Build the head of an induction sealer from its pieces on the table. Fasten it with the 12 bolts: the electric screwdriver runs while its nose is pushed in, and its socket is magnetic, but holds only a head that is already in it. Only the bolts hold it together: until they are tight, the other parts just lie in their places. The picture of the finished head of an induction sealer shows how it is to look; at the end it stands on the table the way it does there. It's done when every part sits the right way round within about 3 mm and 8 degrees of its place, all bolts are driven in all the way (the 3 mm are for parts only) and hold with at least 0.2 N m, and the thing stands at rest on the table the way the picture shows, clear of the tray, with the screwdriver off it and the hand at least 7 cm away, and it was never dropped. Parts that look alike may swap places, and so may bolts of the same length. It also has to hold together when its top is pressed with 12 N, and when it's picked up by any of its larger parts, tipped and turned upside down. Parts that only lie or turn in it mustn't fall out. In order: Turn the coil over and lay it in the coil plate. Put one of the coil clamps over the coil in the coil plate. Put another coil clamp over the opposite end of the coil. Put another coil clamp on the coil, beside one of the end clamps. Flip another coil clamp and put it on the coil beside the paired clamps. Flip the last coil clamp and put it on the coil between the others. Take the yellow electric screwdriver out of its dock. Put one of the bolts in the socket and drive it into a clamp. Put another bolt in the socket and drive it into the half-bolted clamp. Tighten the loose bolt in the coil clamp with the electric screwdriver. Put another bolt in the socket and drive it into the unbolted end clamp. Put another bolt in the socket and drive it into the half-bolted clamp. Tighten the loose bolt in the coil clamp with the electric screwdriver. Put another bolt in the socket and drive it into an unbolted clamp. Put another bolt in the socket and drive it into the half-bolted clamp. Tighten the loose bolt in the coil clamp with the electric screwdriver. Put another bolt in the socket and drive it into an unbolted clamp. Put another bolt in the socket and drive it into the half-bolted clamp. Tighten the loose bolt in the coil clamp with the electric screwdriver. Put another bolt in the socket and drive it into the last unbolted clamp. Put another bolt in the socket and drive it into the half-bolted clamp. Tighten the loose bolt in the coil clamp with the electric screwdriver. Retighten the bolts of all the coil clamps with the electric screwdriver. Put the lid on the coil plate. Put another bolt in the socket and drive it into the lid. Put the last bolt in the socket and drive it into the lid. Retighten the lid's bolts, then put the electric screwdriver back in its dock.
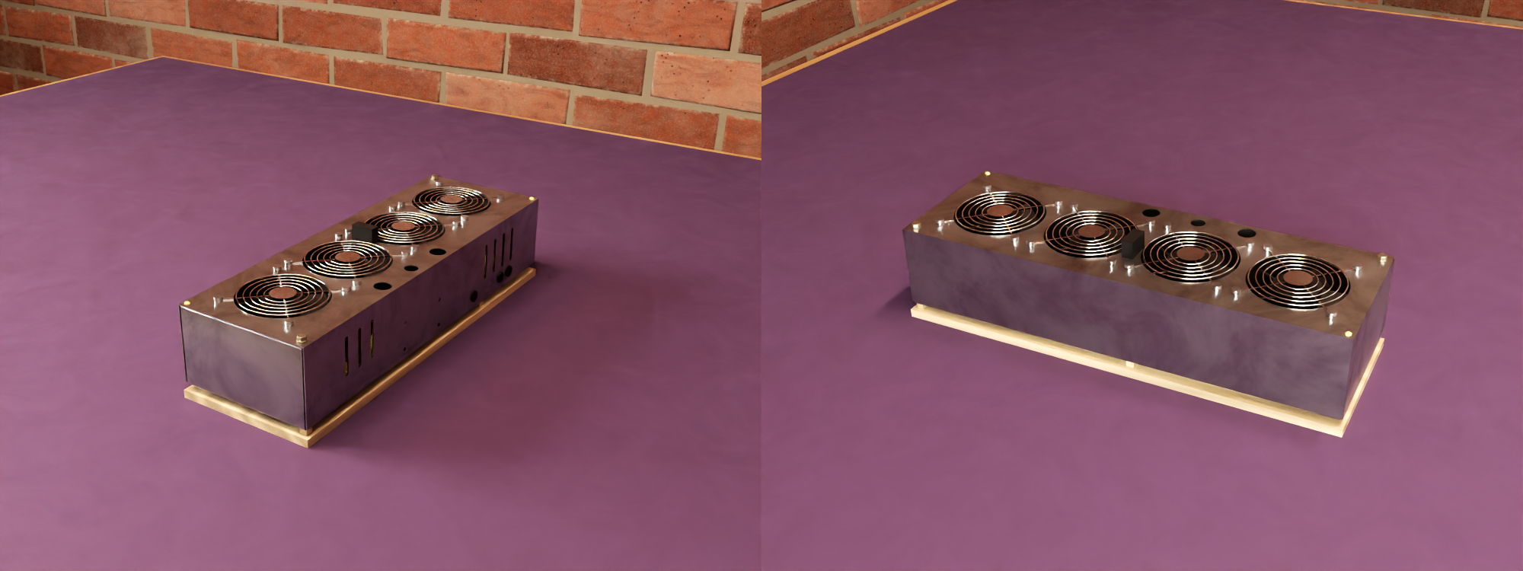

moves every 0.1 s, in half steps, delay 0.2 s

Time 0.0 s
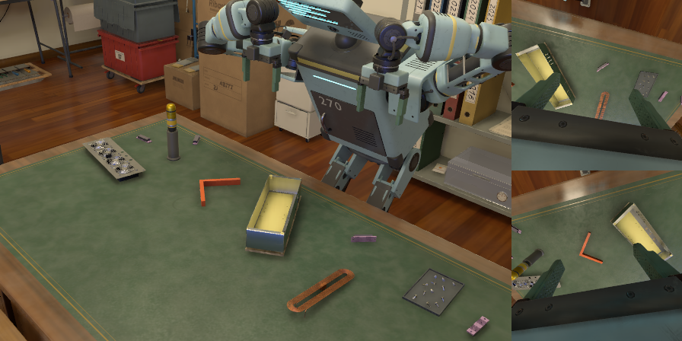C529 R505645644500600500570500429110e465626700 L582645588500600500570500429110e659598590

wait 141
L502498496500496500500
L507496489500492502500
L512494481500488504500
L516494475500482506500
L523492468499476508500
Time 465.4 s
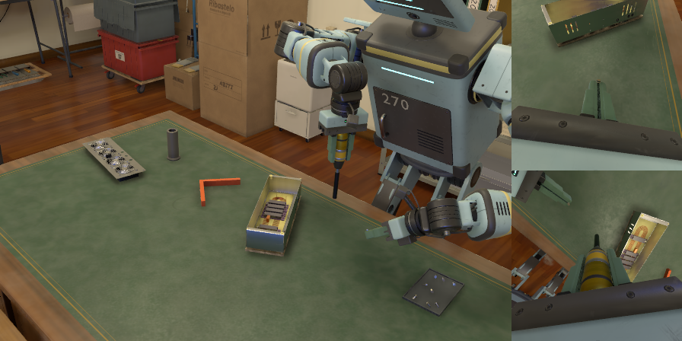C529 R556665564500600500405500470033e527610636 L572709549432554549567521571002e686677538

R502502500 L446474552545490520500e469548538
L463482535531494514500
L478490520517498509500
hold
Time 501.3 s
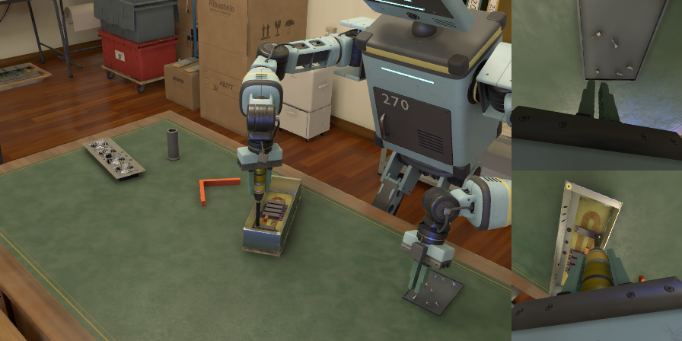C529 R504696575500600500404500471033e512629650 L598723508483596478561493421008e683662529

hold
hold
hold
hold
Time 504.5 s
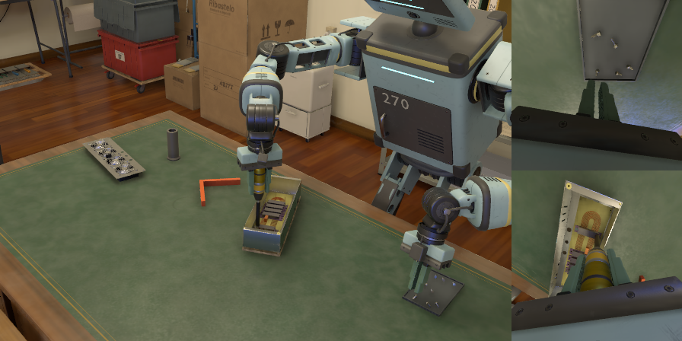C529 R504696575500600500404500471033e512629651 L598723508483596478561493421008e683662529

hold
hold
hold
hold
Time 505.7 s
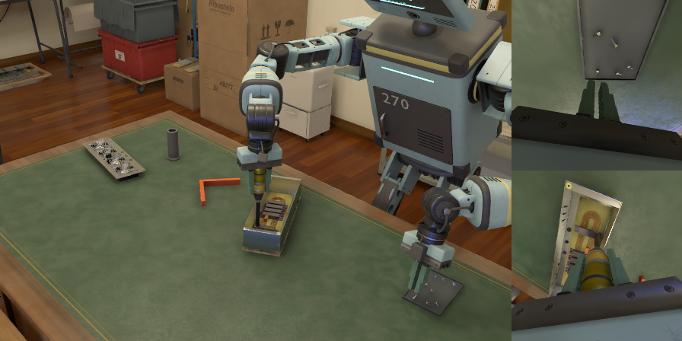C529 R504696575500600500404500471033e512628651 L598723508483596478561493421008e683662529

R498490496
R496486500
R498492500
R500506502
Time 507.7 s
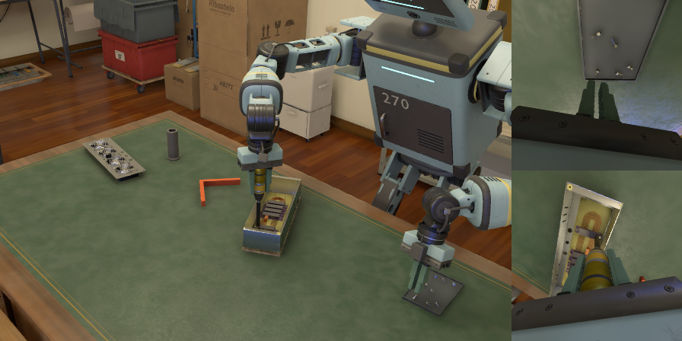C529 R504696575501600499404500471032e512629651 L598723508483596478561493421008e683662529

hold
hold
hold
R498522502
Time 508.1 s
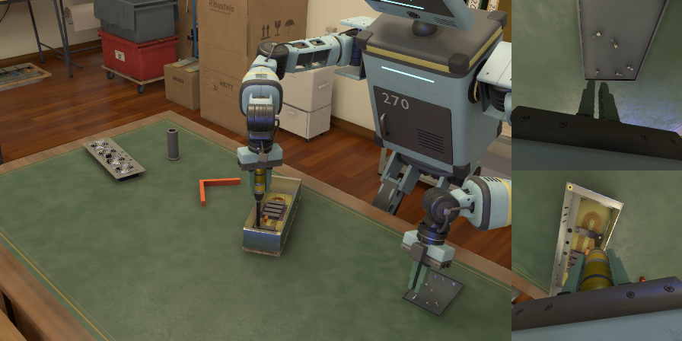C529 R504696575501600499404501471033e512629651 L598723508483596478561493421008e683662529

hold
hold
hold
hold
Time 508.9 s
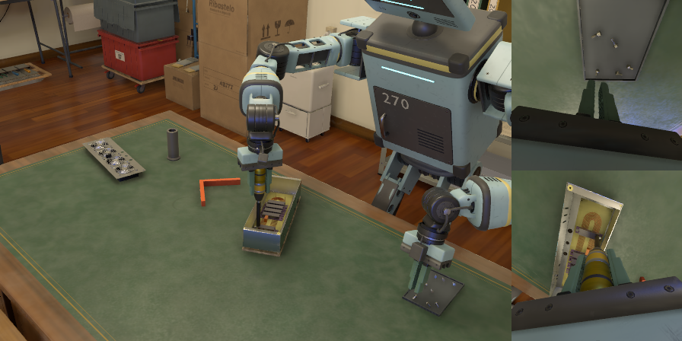C529 R504696575501600499404500471033e512629650 L598723508483596478561493421008e683662529

hold
hold
hold
hold
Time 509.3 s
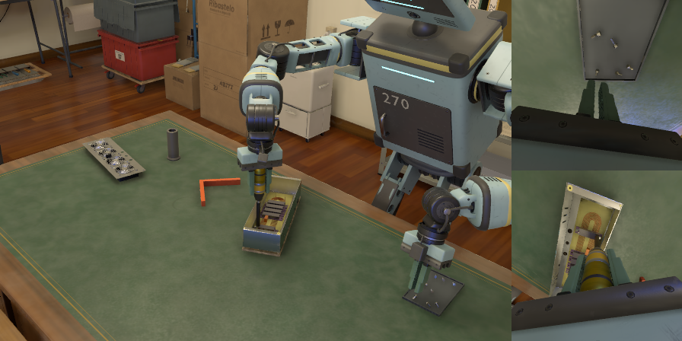C529 R504696575501600499404501470033e512629650 L598723508483596478561493421008e683662529

hold
hold
R498518506
R498512506
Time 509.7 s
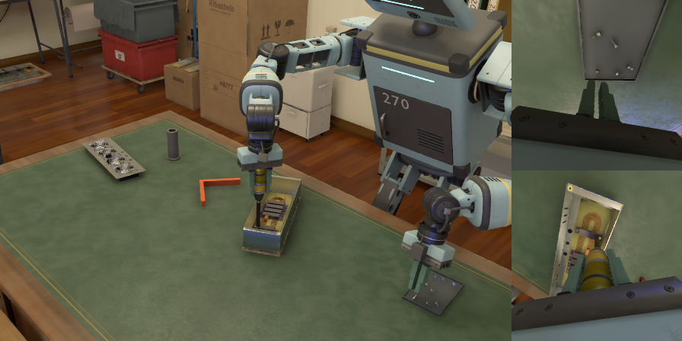C529 R504696575501600499404500470033e512629650 L598723508483596478561493421008e683662529

R498510504
hold
R500516502
R498522504
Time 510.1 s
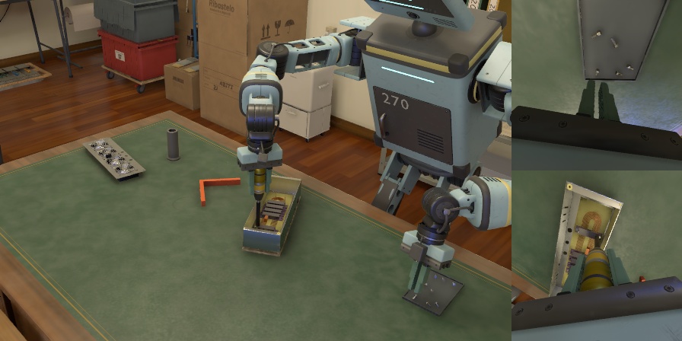C529 R504696575501600500404501471033e512629651 L598723508483596478561493421008e683662529

R498522502
hold
R496524504
hold
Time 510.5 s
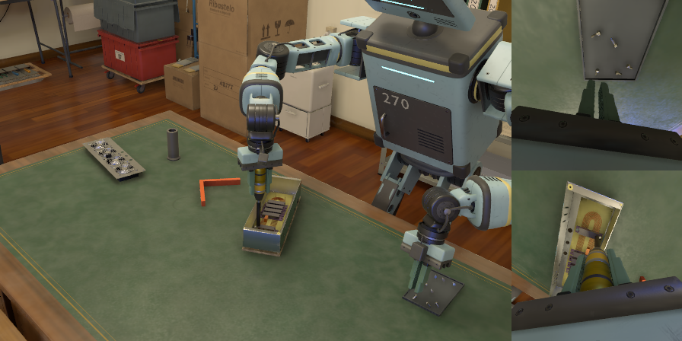C529 R505696575501600499404501471033e512629651 L598723508483596478561493421008e683662529

R496518506
R498514504
R498510504
hold
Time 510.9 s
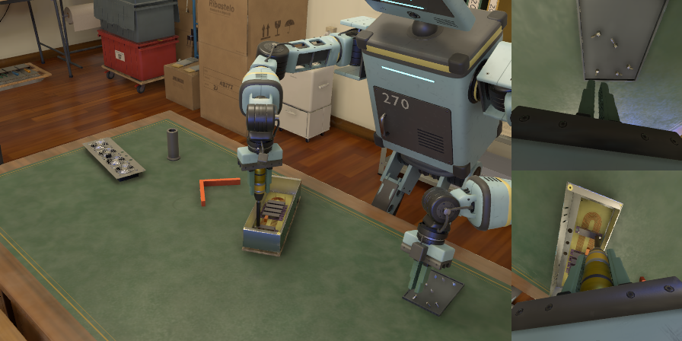C529 R504696575501600499404501470033e512629651 L598723508483596478561493421008e683662529

hold
R498512502
hold
hold
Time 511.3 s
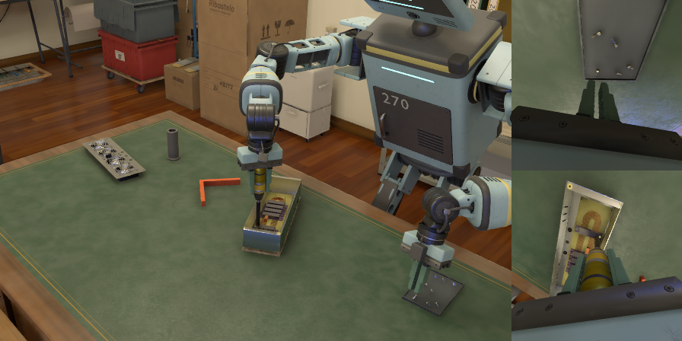C529 R504696575501600500404500471033e512629651 L598723508483596478561493421008e683662529

hold
hold
hold
hold
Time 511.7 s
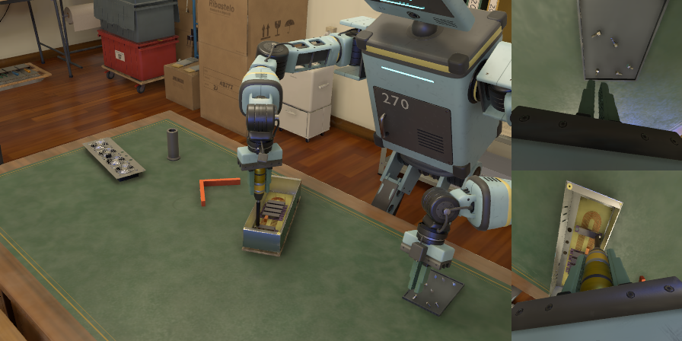C529 R504696575501600500404501471032e512629651 L598723508483596478561493421008e683662529

hold
hold
R498508502
R498500500
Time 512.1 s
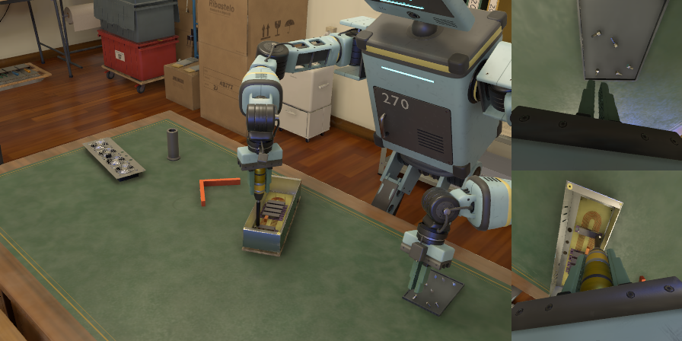C529 R504696575501600500404501471032e512629651 L598723508483596478561493421008e683662529

R498492502
R498488500
hold
R498502500
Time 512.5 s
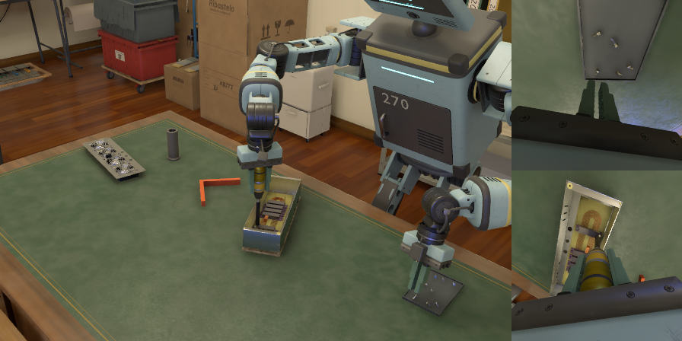C529 R504695575500600500404501471032e512628651 L598723508483596478561493421008e683662529

R500514500
R500514500
R500510498
R502510496
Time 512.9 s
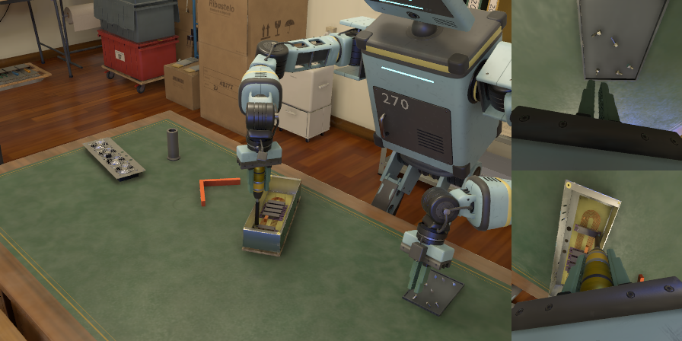C529 R504695575500600500404500471032e512628651 L598723508483596478561493421008e683662529

hold
R504508500
R502508504
R497508508
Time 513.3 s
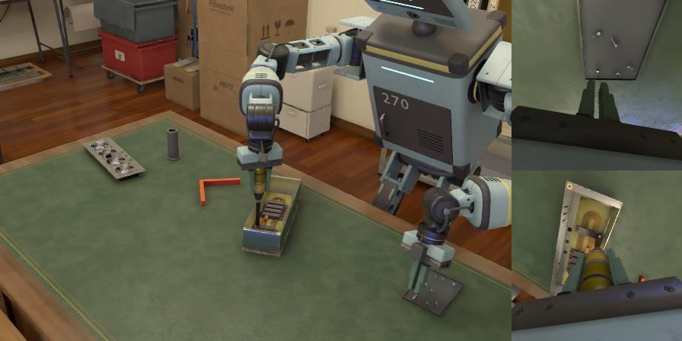C529 R504695575501600501404501470032e512629650 L598723508483596478561493421008e683662529

R496510506
R496514500
R498516498
R500518500
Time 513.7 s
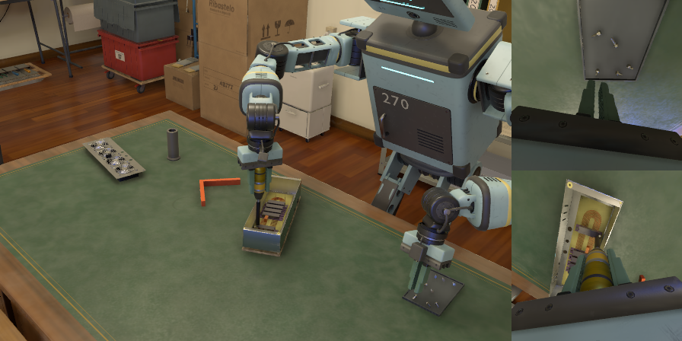C529 R504696576501600500404500471032e511629651 L598723508483596478561493421008e683662529

hold
R498520502
hold
hold
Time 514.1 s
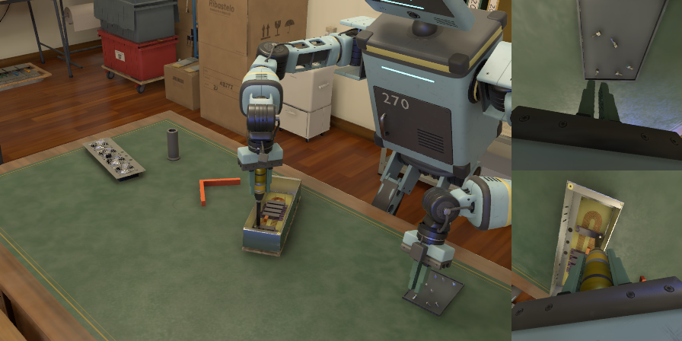C529 R505696575501600500404501471032e512629651 L598723508483596478561493421008e683662529

hold
hold
R496522504
hold
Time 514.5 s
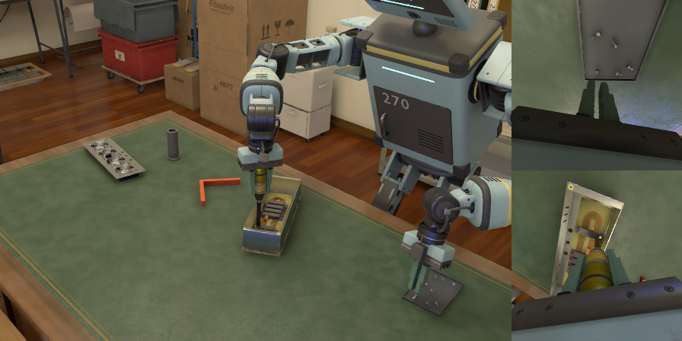C529 R505696575501600499404501471032e512629651 L598723508483596478561493421008e683662529

hold
R496524504
hold
hold
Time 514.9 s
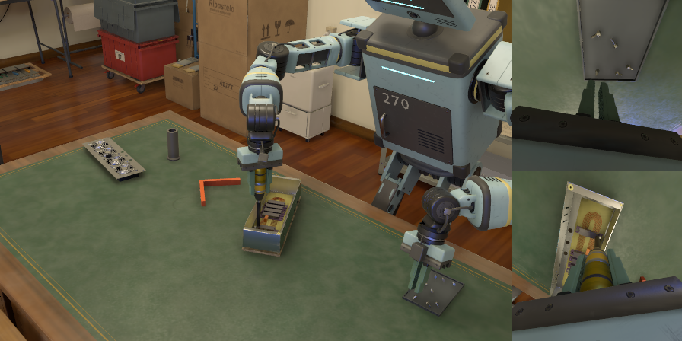C529 R505696575501600499404501471032e512629651 L598723508483596478561493421008e683662529

hold
hold
hold
hold
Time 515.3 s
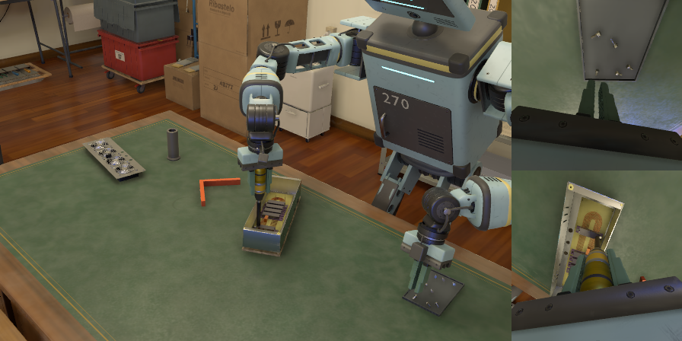C529 R505696575501600499404501470032e512629651 L598723508483596478561493421008e683662529

hold
hold
hold
hold
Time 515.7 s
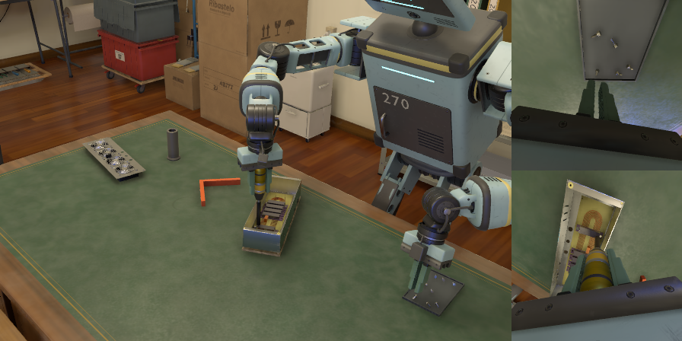C529 R505696575501600500405501470032e512629650 L598723508483596478561493421008e683662529

R494522504
R496514506
R496512504
R496510504
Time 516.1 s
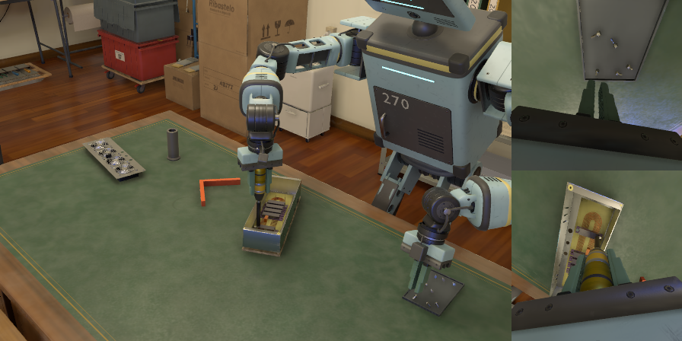C529 R504696575501600499404501470032e512629651 L598723508483596478561493421008e683662529

R498514502
R498520500
R498522500
hold
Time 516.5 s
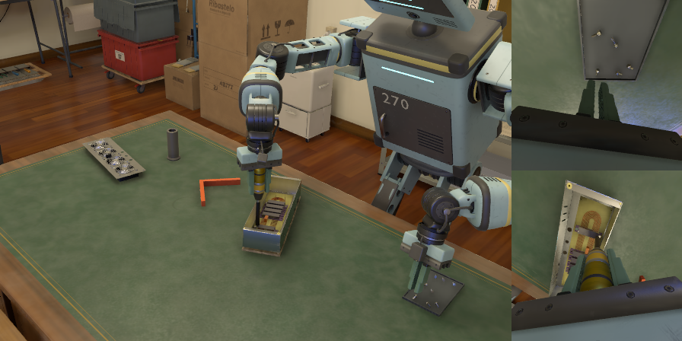C529 R504696575501600500404501471032e512629651 L598723508483596478561493421008e683662529

R498524504
hold
R494520504
R496512504
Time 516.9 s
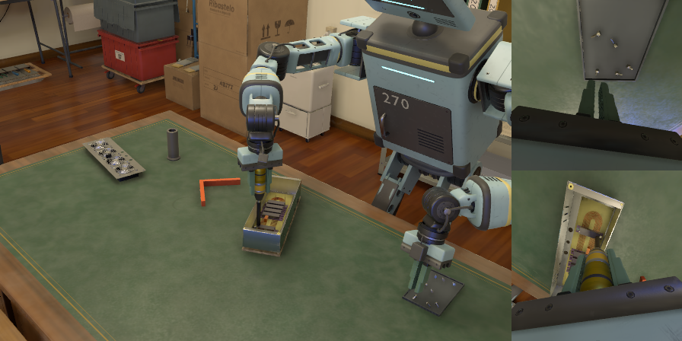C529 R505696575501600500404501470032e512629650 L598723508483596478561493421008e683662529

R496510502
R498508502
hold
hold
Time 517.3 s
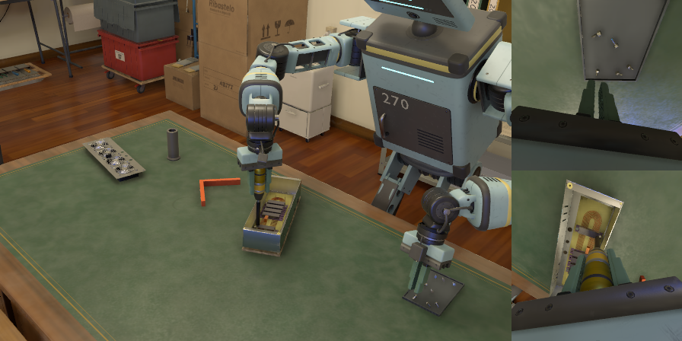C529 R504696575501600500404501470032e512629650 L598723508483596478561493421008e683662529

hold
hold
hold
hold
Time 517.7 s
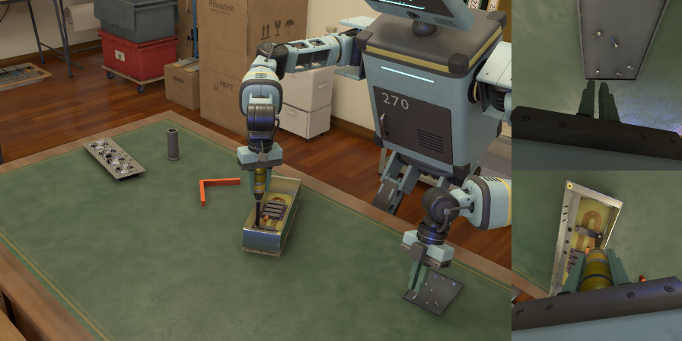C529 R504696575501600500404501471032e512629651 L598723508483596478561493421008e683662529

hold
hold
hold
hold
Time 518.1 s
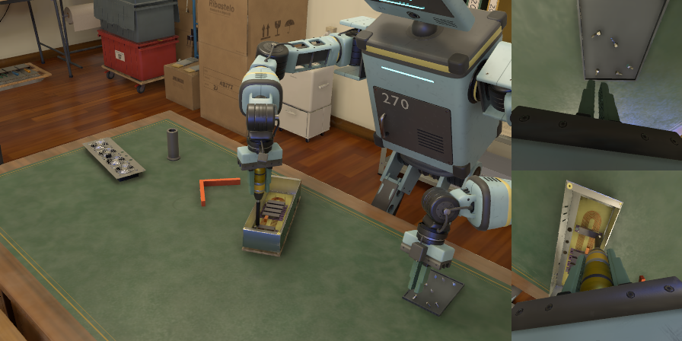C529 R504696575501600500404501471032e512629651 L598723508483596478561493421008e683662529

hold
hold
hold
hold
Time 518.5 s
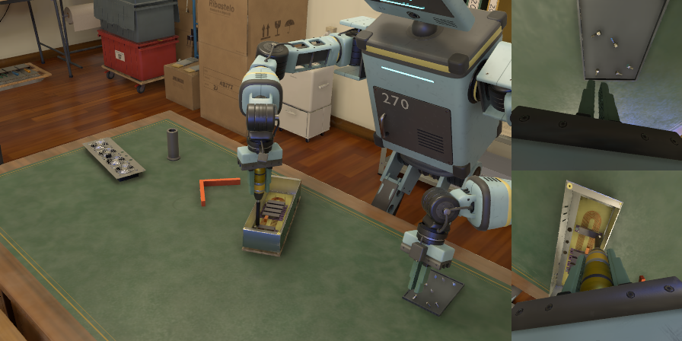C529 R504696575501600500404501471032e512629651 L598723508483596478561493421008e683662529

hold
hold
hold
hold
